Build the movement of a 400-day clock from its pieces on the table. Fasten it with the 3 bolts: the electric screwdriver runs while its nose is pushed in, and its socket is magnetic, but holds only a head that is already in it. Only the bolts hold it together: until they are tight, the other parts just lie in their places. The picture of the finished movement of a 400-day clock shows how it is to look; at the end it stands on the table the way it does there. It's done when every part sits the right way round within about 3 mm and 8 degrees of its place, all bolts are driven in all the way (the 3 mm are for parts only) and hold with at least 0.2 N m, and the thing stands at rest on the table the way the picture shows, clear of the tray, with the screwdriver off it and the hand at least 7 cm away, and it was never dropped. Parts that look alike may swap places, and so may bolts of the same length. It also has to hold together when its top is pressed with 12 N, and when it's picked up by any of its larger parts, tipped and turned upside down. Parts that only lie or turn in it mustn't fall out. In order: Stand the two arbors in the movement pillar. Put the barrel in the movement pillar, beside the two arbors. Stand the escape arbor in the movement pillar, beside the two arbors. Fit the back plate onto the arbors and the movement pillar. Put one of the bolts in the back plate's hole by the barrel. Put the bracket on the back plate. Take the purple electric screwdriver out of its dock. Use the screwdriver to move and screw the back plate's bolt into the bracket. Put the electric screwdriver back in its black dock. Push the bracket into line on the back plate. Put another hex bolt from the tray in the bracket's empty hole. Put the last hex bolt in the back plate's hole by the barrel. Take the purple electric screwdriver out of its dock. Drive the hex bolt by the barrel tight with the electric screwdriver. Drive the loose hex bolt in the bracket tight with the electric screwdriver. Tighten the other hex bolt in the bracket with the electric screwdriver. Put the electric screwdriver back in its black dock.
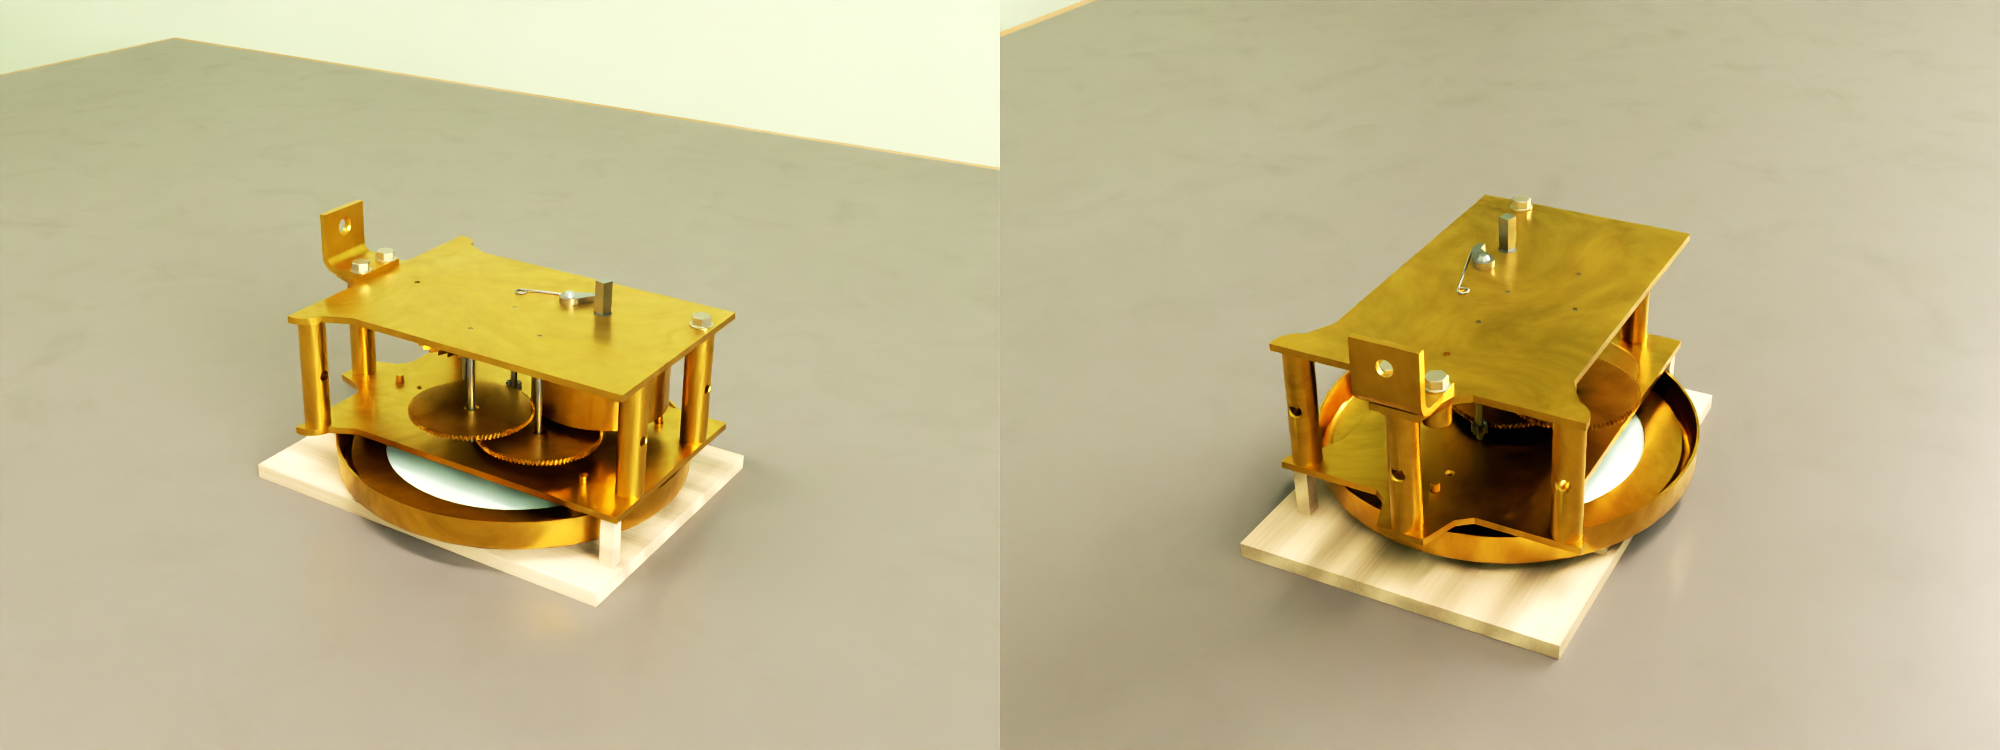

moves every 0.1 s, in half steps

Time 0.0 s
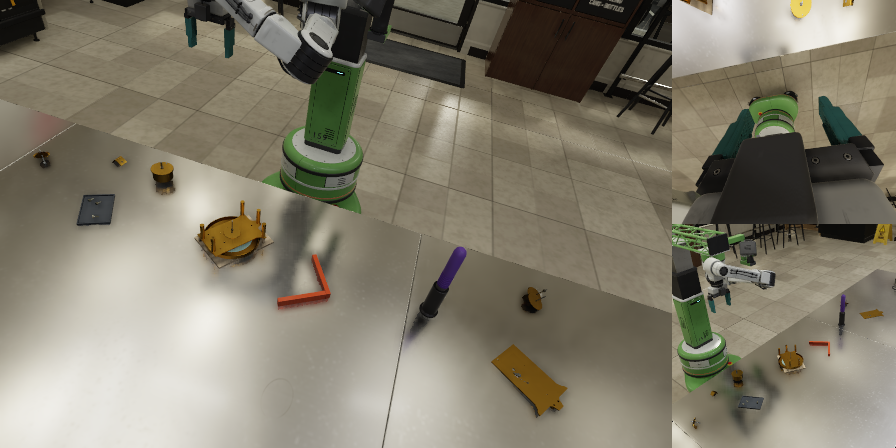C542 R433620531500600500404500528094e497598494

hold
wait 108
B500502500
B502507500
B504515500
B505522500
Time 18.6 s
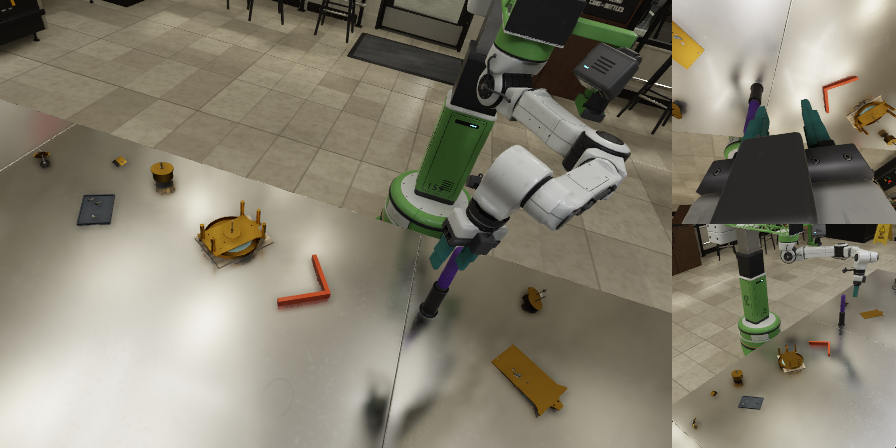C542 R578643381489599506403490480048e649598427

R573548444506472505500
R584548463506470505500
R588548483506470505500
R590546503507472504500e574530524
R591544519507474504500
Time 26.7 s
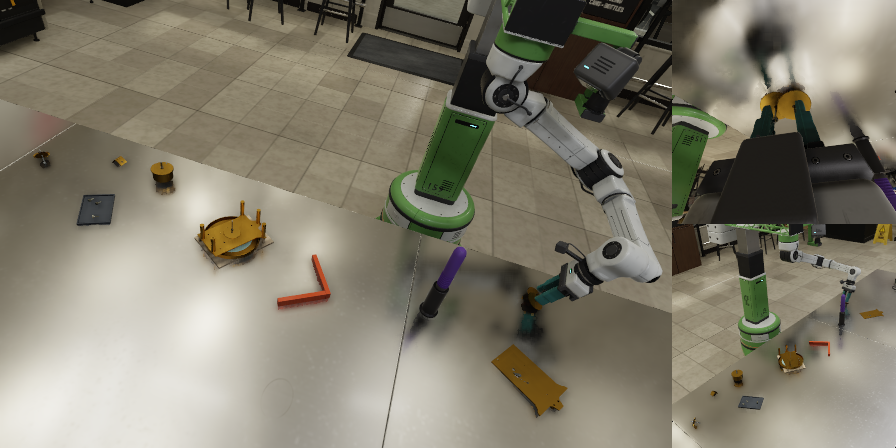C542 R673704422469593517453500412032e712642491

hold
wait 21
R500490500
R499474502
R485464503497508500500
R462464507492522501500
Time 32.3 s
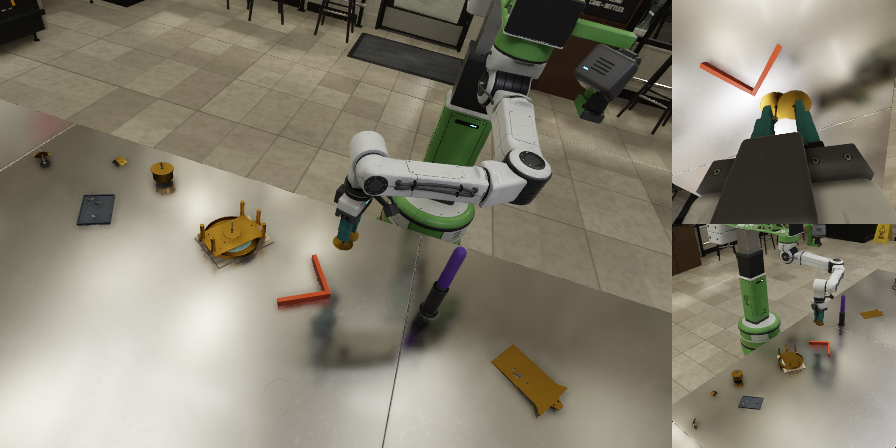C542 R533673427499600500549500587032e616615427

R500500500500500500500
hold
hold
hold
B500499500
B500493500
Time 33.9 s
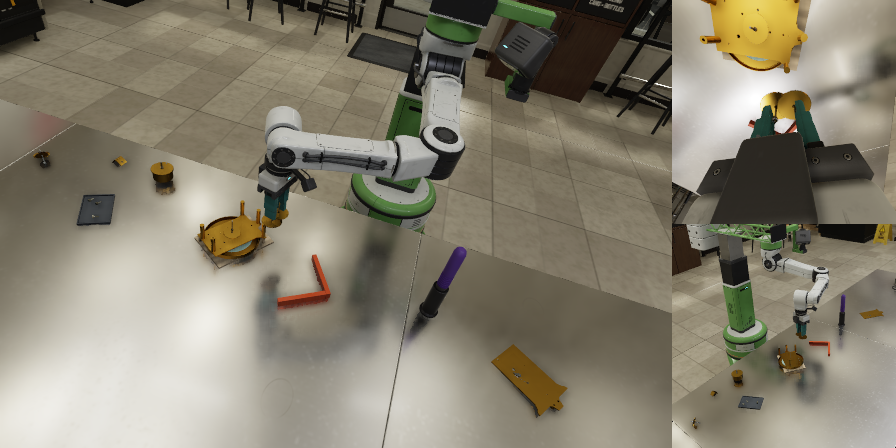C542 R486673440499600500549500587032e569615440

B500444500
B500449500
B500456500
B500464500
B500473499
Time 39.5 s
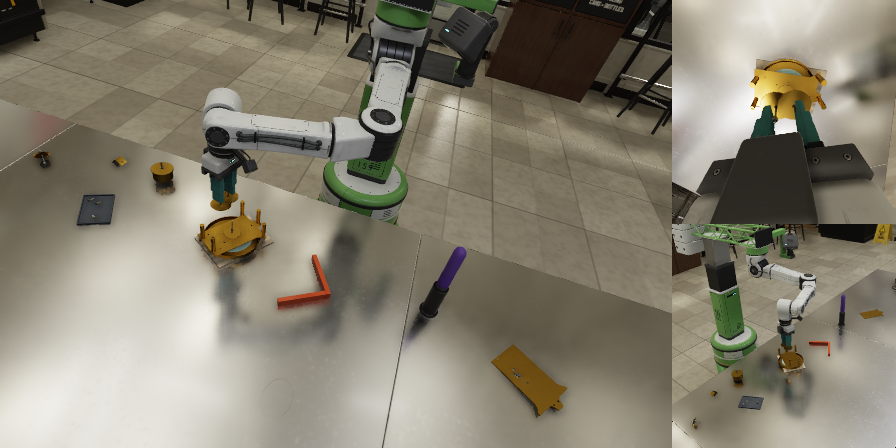C542 R457674448499600500549500587032e540615448

R494528498
R496534499497498500500
R497530500
R499522502
R499512502
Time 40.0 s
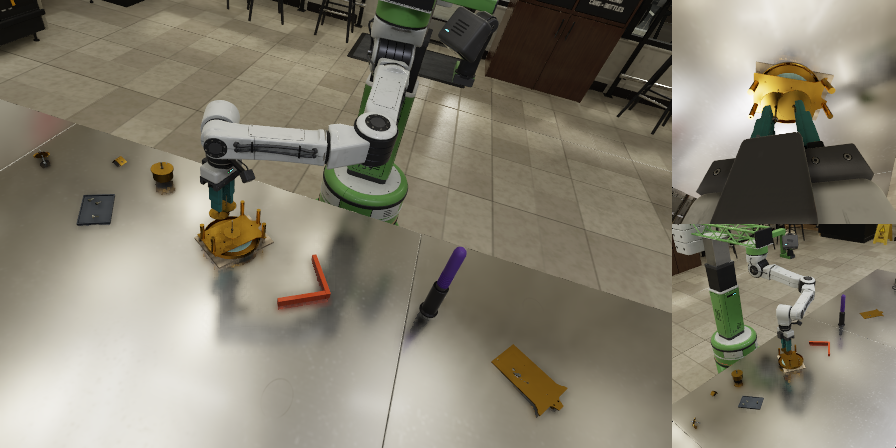C542 R456681448499600499548501588032e538619449

R500504500
hold
hold
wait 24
R500504500500500497500
R499514502498502496500
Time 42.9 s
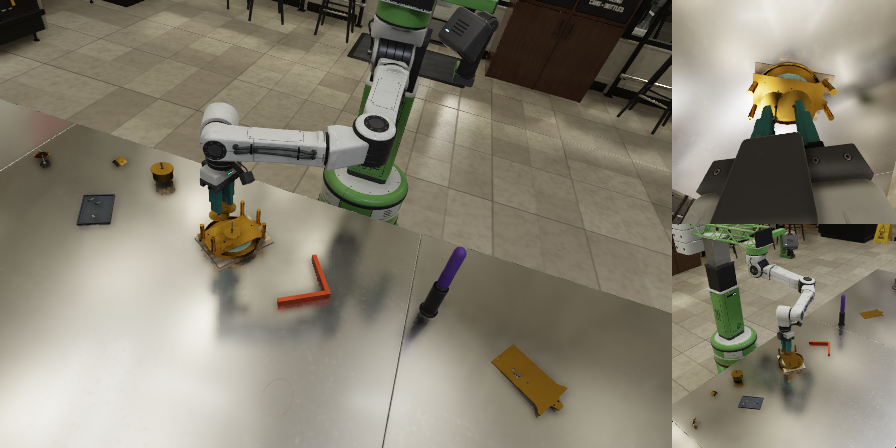C542 R456683448501600499548501588032e538620449

R499526502498502496500
R500536500
R500540500e495516503
R499540502
R501534498
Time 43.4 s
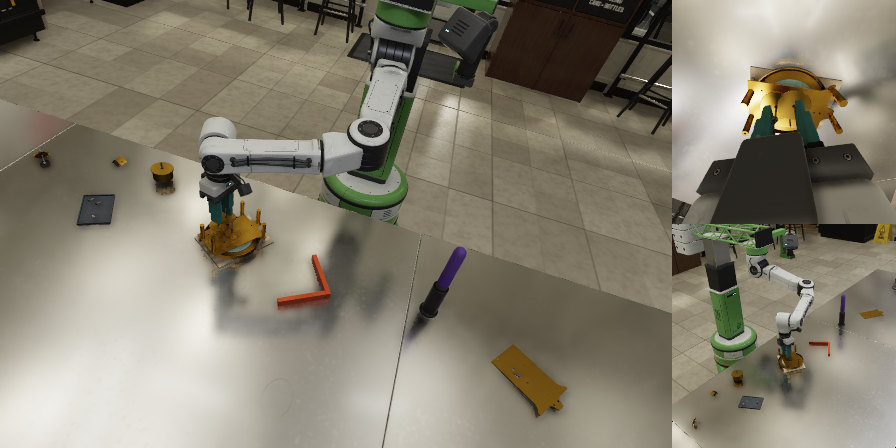C542 R456693448502600498549501587032e536623450

R503526497
R505514497
R503506500
R502502501
R500502500
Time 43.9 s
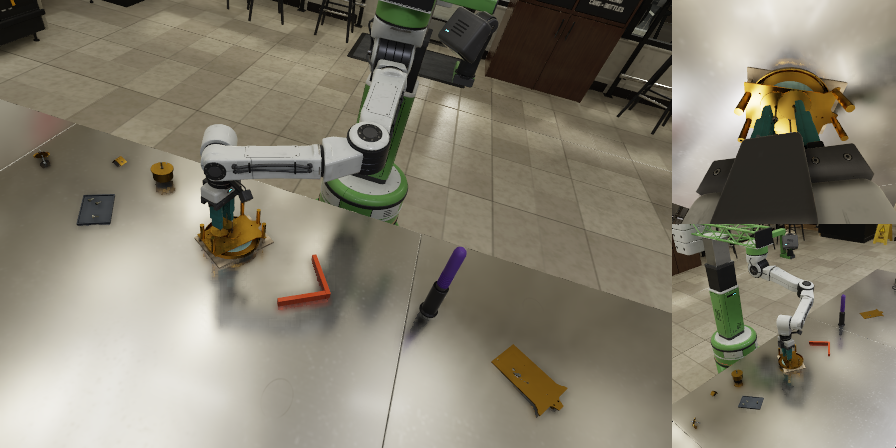C542 R456696447502600498549501587032e537626450

R500502500
R498504499
hold
R501504498
hold
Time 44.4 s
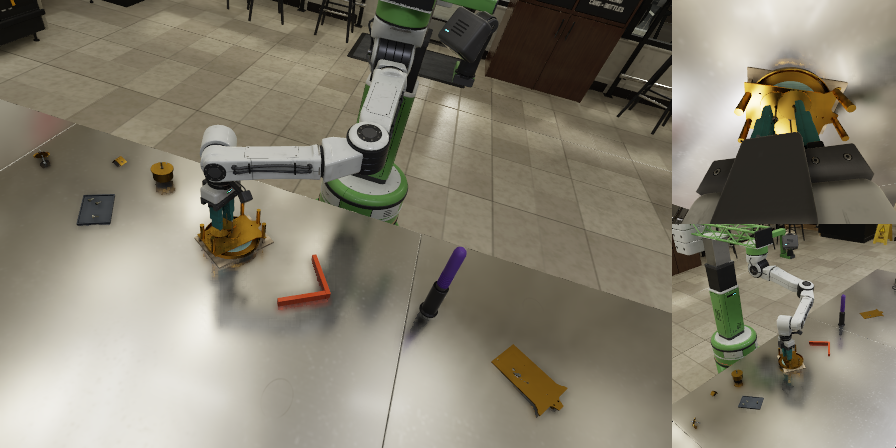C542 R456696447502600498549500587032e537626450

R503504500
R502504501
R500504503
hold
R497504503
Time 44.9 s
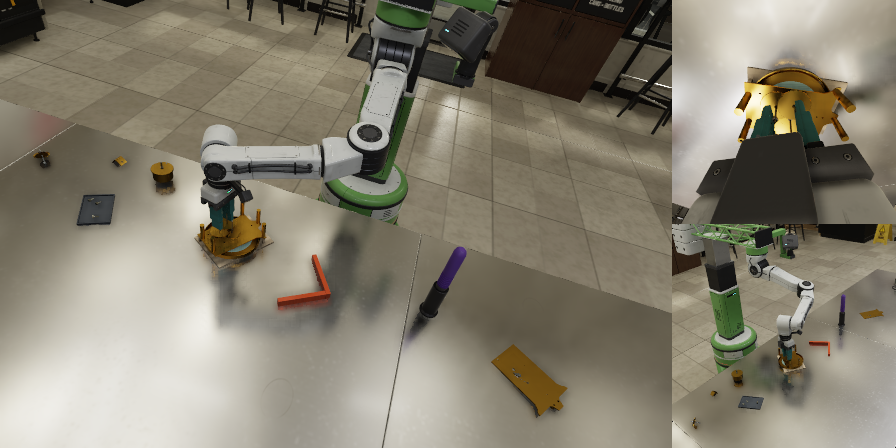C542 R456696447502600498549501587032e537626450

hold
R498504499
R501504498
R503506500
hold
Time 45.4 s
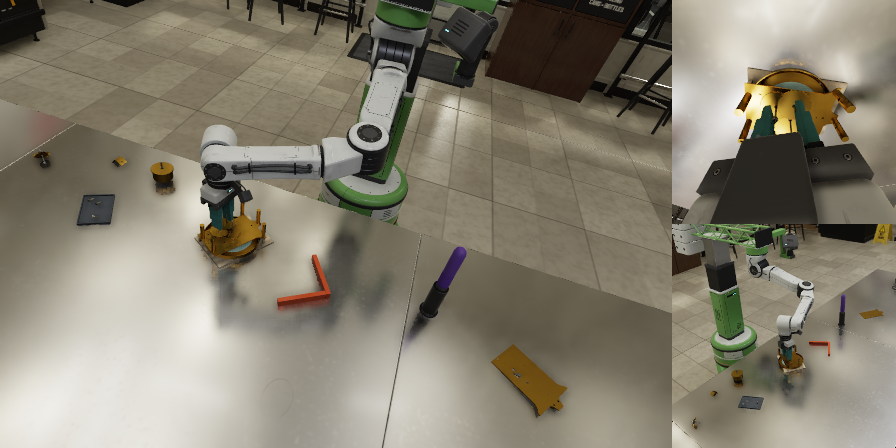C542 R456696447502600498549501587032e537626450

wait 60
R502504501
R502500501
R502498501
R500496500
hold
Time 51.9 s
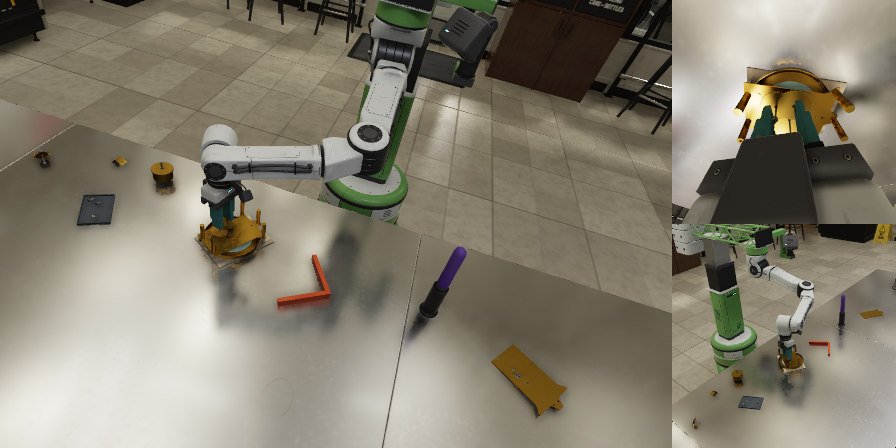C542 R456696447502600498549501587032e537626450

hold
R500502500
hold
R500502500
R503504500
R502504501
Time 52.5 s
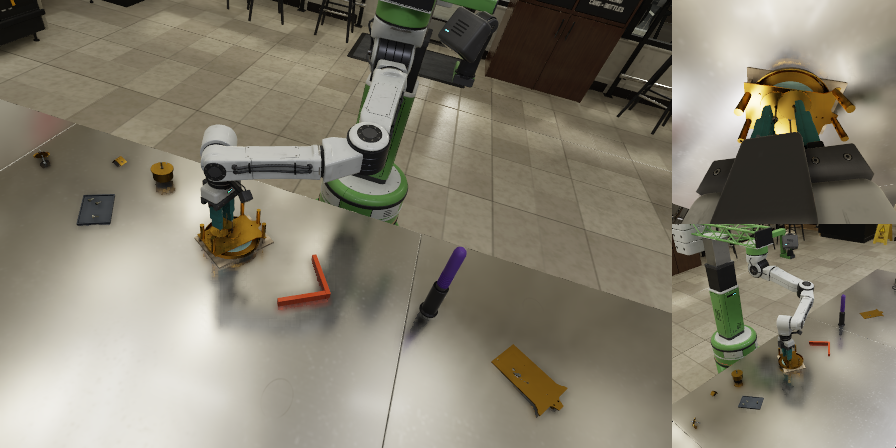C542 R456696447502600498549501587032e537626450

hold
R500504503
R499504502
hold
R498502499
R500502497
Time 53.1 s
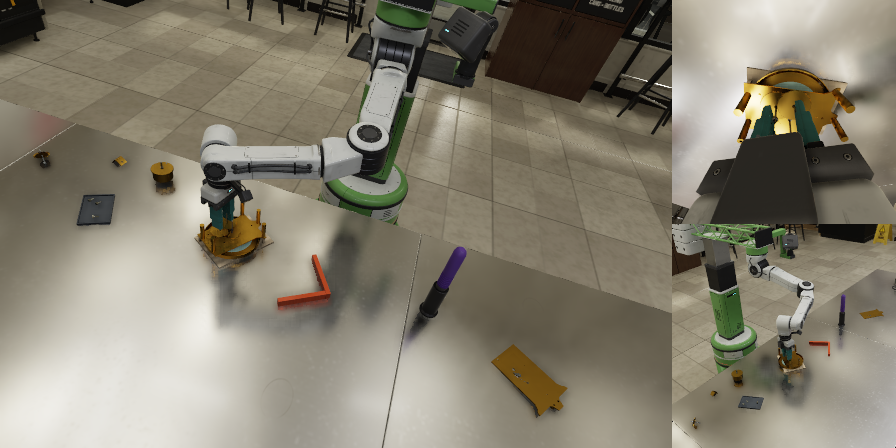C542 R456696447502600498549501587032e537626450

R501504496
R503504497
hold
R501504498
R500504500
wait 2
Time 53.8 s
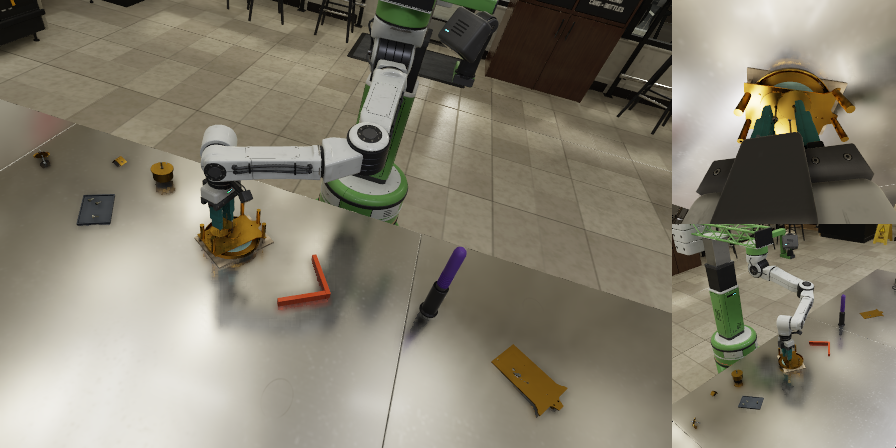C542 R456696447502600498549501587032e537627450

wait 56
R500500500
R500496500
hold
R500496500
R500500500
R500502500
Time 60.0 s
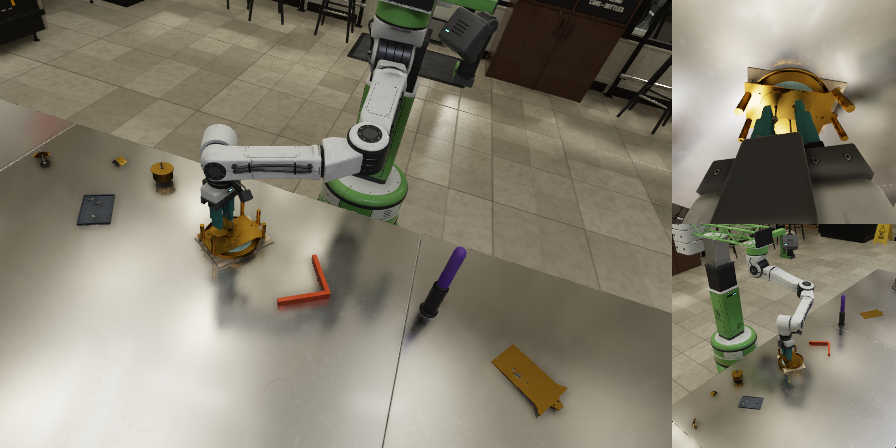C542 R456696447502600498549501587032e537626450

R500504500
hold
R500504500
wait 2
R498504499
R500504497
R501504498
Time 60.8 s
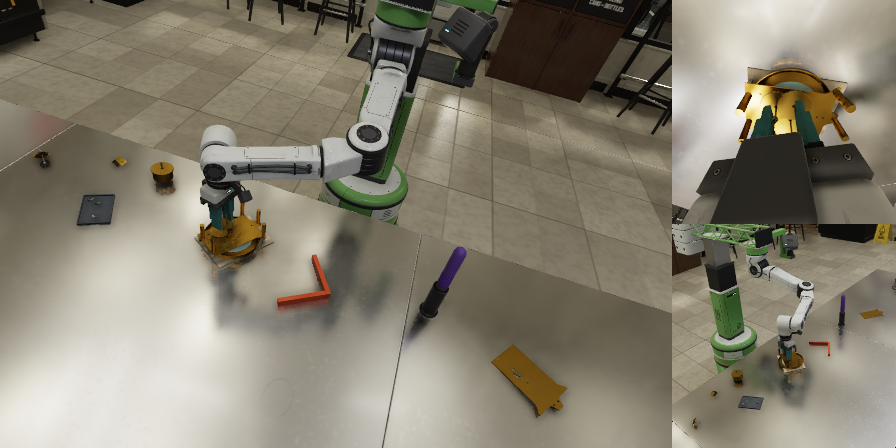C542 R456696447502600499549500587032e536627450

R503504500
R504504501500500500500
R503504503
R500504503
hold
